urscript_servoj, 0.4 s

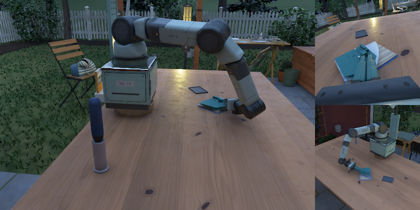R joints 24 85 17 73 39 79 29, 452 52 806, -30 92 -26, 95 31 -1, 6. Camera 261 -1102 1241, -12 92 -38, 99 13 0
servoj([0.4193, 1.4838, 0.2982, 1.2731, 0.6848, 1.3770, 0.5005])
rq_move(239)

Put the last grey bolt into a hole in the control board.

rq_move(201)
